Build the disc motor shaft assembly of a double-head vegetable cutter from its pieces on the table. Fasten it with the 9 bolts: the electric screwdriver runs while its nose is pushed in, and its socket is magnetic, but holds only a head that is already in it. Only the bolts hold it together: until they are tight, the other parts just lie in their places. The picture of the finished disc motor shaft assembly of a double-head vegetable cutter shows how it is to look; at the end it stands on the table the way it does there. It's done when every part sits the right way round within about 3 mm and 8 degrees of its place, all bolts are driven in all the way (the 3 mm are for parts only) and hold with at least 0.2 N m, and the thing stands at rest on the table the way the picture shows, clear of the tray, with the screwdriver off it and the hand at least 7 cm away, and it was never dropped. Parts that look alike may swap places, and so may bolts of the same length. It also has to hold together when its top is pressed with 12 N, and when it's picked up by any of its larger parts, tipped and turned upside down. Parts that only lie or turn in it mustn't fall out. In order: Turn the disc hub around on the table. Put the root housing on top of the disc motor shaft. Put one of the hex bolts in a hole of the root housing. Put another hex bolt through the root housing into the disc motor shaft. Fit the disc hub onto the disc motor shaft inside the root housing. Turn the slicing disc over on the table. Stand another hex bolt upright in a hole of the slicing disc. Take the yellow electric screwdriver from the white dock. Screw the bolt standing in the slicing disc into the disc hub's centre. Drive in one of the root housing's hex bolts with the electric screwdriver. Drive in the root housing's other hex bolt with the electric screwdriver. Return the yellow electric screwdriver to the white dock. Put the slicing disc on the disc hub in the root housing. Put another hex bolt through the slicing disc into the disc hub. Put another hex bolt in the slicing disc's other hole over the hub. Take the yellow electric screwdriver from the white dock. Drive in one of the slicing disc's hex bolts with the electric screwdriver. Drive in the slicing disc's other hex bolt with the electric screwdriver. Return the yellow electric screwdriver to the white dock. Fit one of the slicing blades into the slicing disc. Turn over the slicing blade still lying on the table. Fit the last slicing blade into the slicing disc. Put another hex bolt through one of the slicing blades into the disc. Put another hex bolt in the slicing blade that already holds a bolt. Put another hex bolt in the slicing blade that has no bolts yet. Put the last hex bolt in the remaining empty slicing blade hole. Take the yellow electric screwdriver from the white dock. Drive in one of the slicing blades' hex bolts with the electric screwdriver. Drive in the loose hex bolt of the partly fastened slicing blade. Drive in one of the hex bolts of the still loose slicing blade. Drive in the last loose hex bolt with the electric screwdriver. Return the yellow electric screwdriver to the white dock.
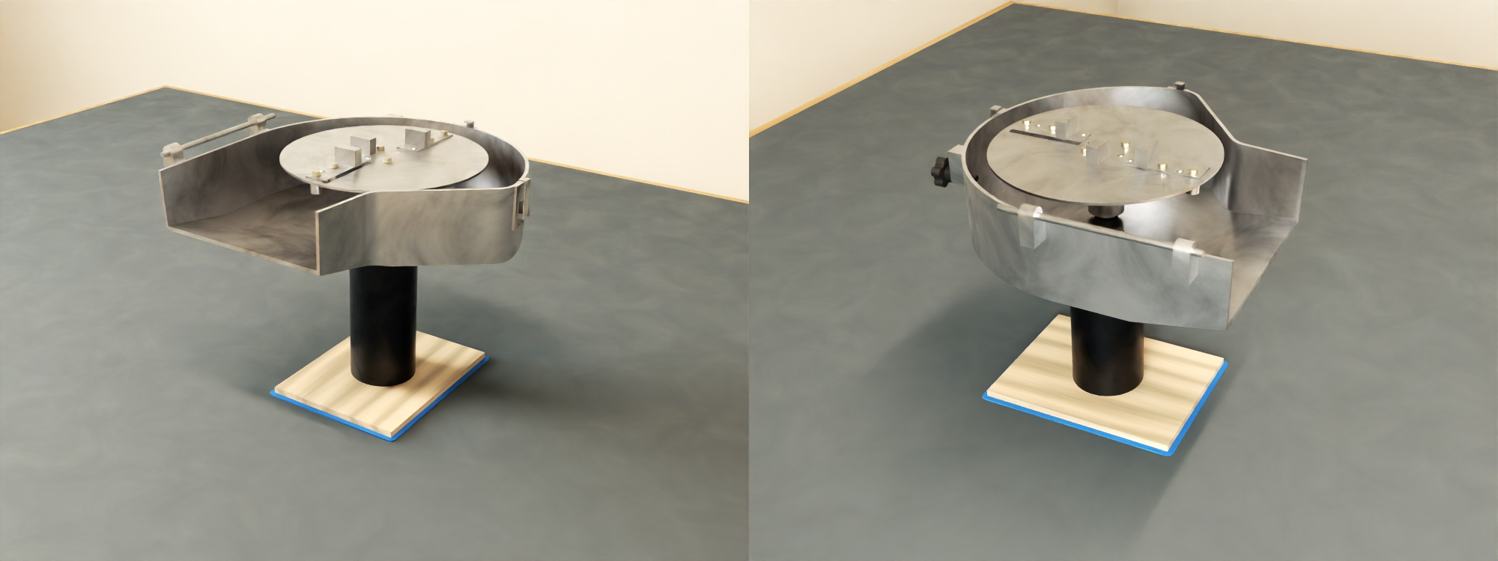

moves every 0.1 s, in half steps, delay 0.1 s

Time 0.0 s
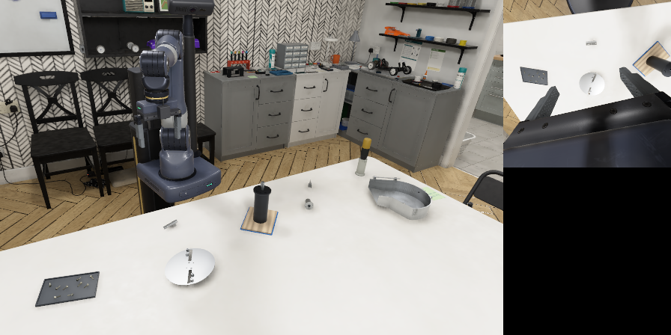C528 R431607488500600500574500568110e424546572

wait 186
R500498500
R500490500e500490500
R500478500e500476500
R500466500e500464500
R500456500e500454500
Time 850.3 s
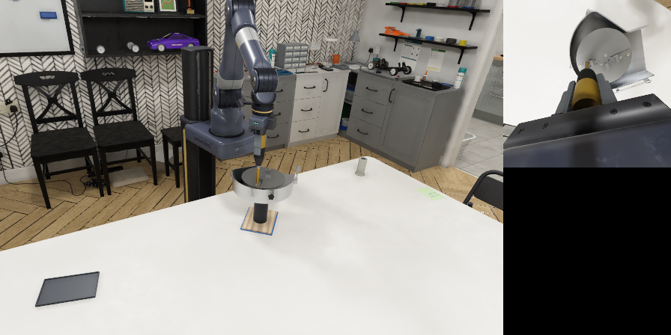C528 R509617501500600501533499594036e486516570

hold
hold
hold
R498506500
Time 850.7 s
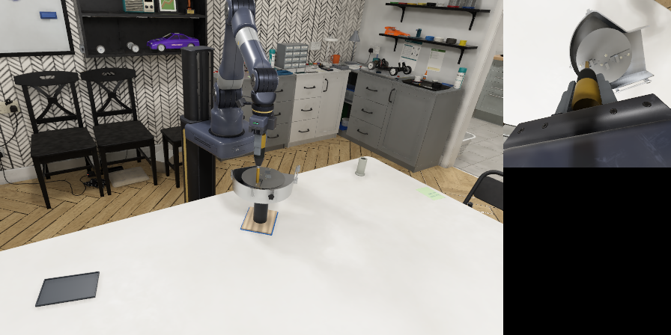C528 R509617501500600501532500595036e486516570

hold
hold
hold
hold
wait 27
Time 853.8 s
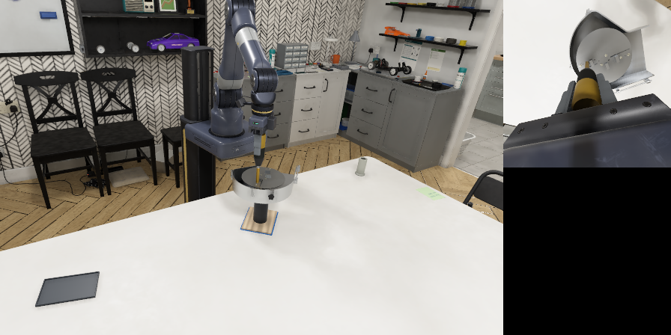C528 R509617501500600500533499594036e486516570

hold
hold
hold
hold
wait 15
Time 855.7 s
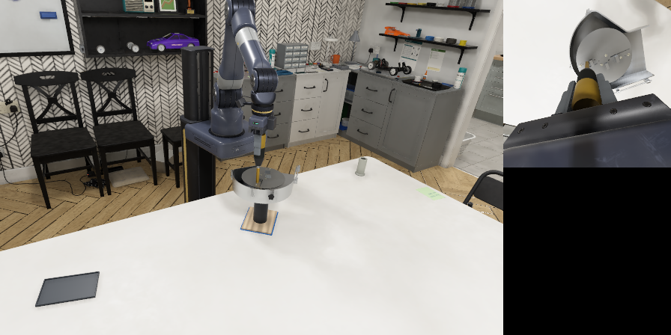C528 R509617501500600500533499594036e486516570

hold
hold
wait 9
R500504500
R498492500
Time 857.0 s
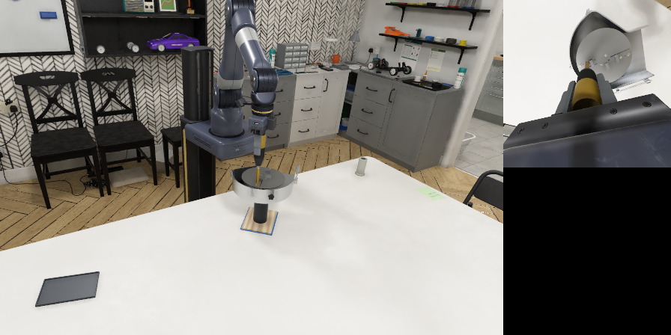C528 R509617501500600500533499594036e486516570

R498474500
R503464503
R512460510
R533468527
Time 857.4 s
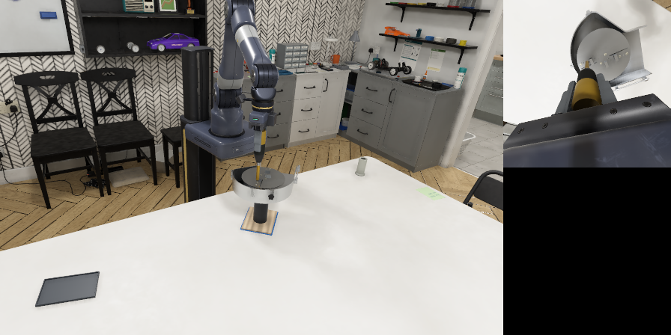C528 R509612501500600500533500594036e486515573

R553476545
R567482561
R575486569
R575494571
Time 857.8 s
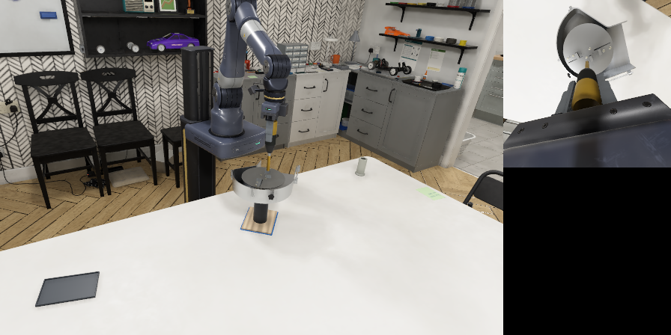C528 R520607510500600500533500594036e487512579

R573500568
R573502568
R575502567
R577502571
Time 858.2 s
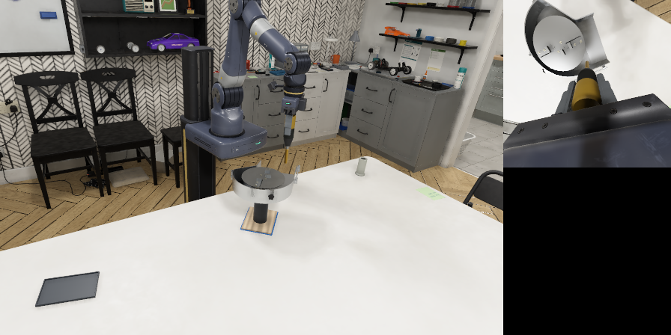C528 R536607525500600500533500594036e490511586

R574504572
R573506570
R575508567
R575510567
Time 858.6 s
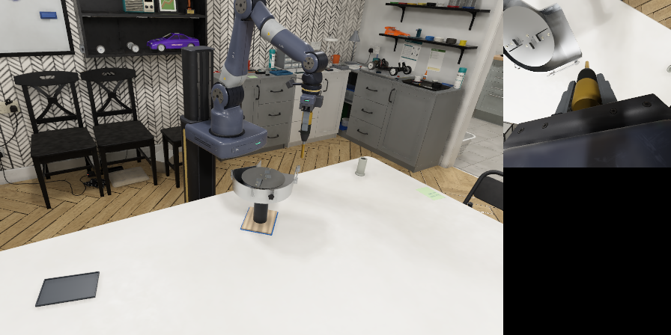C528 R553608541500600500533500594036e495512589

R575510569
R575512567
R575514567
R575514571
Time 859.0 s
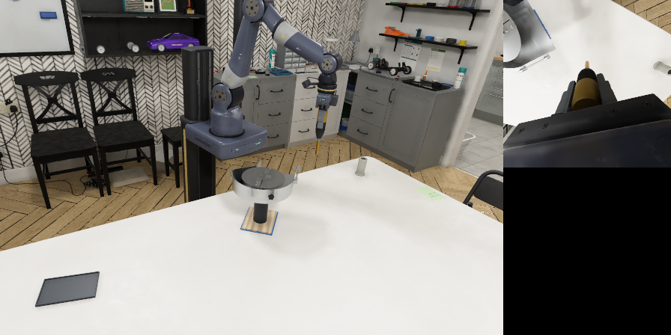C528 R570611556500600500533500594036e504514591

R574510572500500500500
R573510568
R576512565
R578514564
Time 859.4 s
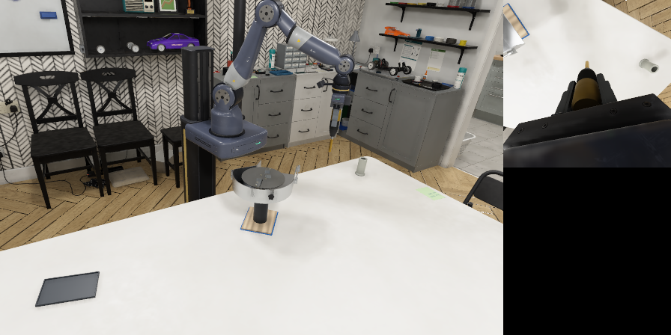C528 R587614571500600500533500594036e515518594

R574514565
R572514566
R572514566
R572516566
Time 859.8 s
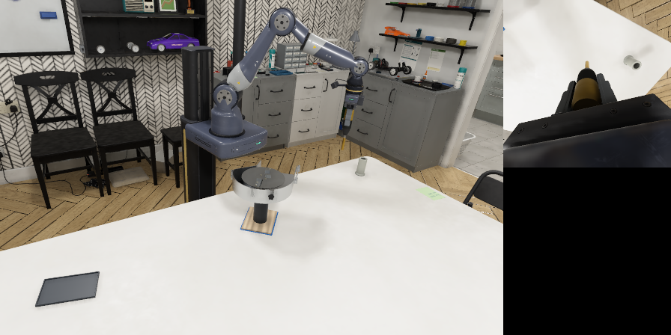C528 R604618586500600500533500594036e528525598

R571516568
R571520570
R571524568
R568532565
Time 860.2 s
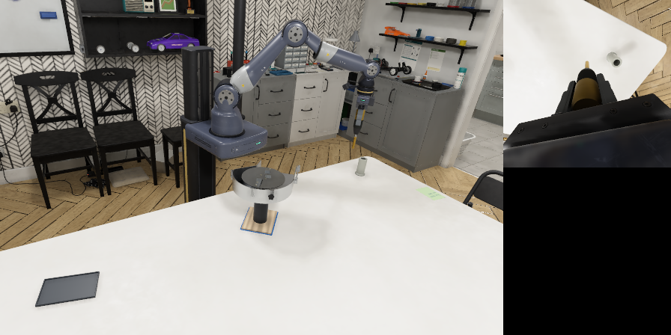C528 R620623601500600500533500594036e541536604

R567538563
R559544552
R548550540
R530558524
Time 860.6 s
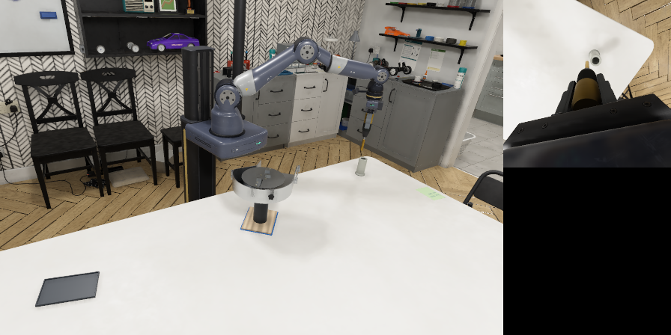C528 R635632615500600500533500594036e553553610

R514570509
R502576500
R498578498
R498568498
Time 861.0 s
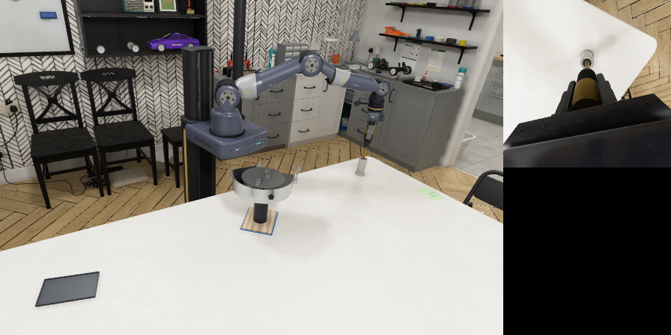C528 R640647618500600500533500594036e559564612

R498548498
R498526498
hold
hold
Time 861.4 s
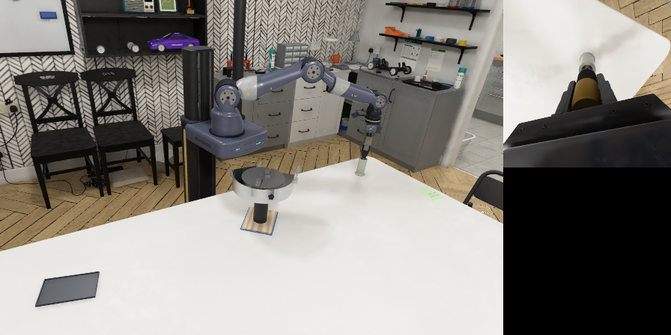C528 R640659618500600500533500594036e561570612

hold
hold
hold
hold
R498496500
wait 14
R496496501
R495498503
R495502503
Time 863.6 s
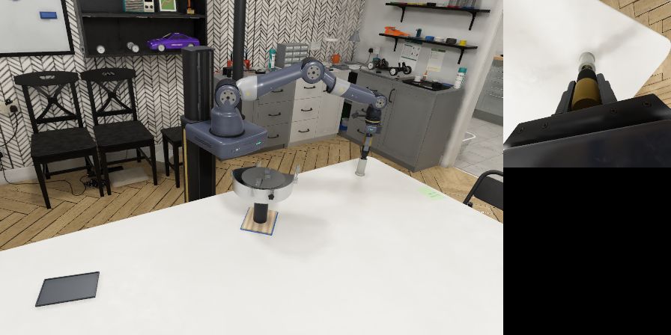C528 R640660618500600500533500594036e561570612

R496504501
R498506500
R498506500
R496506501
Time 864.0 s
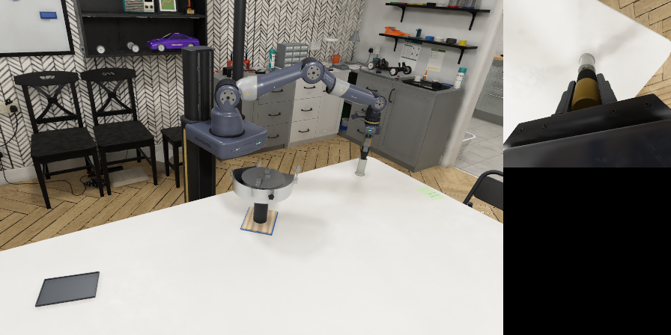C528 R640661618500600500533500594036e561571612

R496504501
hold
R498494500
hold
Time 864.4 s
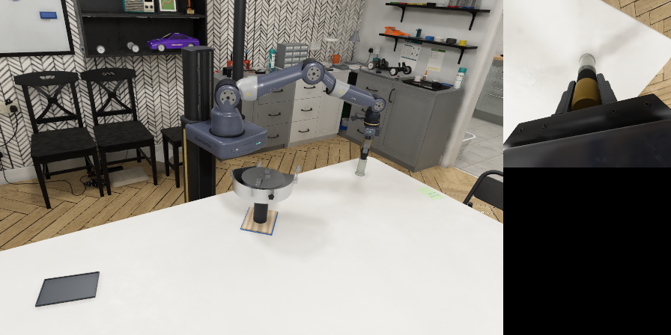C528 R640663618500600500533500594036e562571612

hold
hold
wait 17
R496498501500500500516
hold
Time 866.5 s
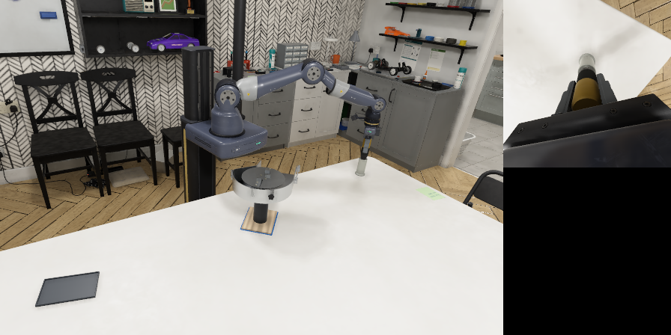C528 R640662618500600500533500594036e562571612

hold
hold
hold
hold
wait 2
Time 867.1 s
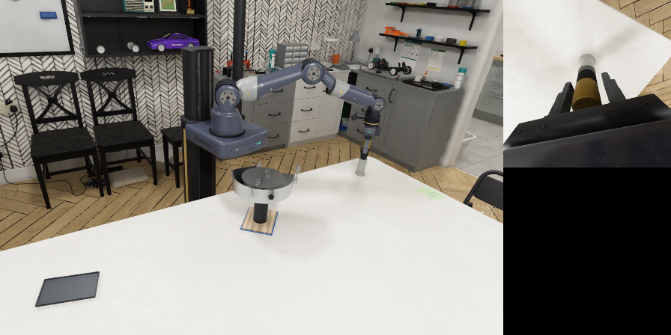C528 R640662618500600500533500594052e562571612

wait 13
R498496500
R498490500
R498482500
R496468499
R496456499
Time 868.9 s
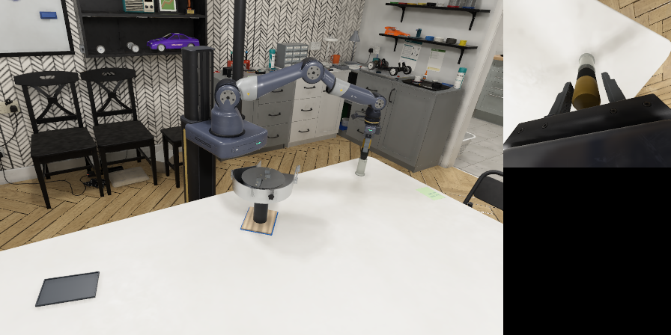C528 R640660618500600500533500594052e561570612

R498444500
R498436500
R498438500
R498450500
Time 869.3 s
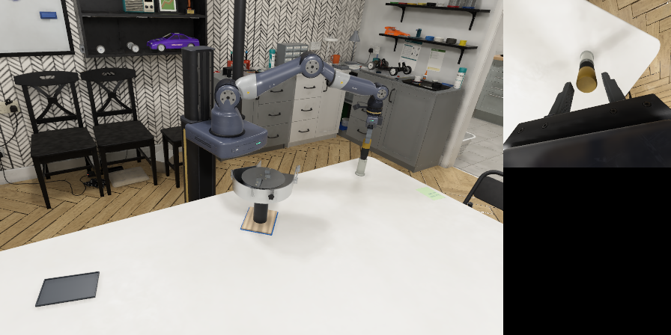C528 R640648618500600500533500594052e559565612

R498466502
R498480500
R498490500
hold
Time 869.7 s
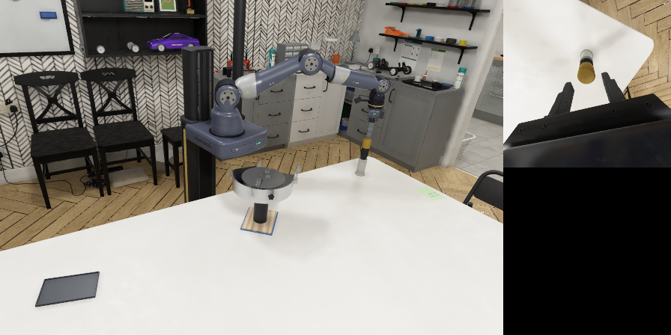C528 R640641618500600500533500594052e558562612

hold
hold
hold
hold
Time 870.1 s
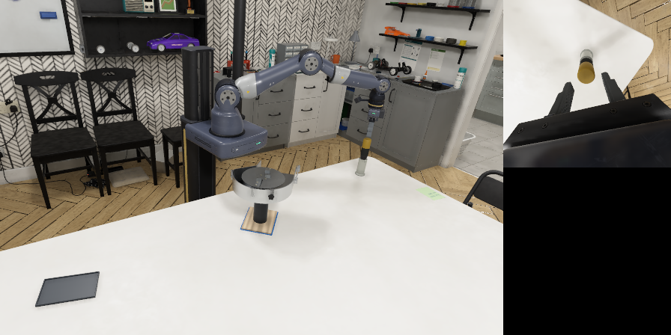C528 R640641618500600500533500594052e558562612

hold
hold
hold
hold
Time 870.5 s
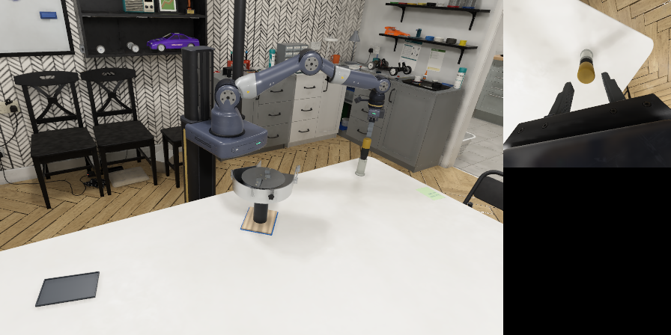C528 R640641618500600500533500594052e558562612

done
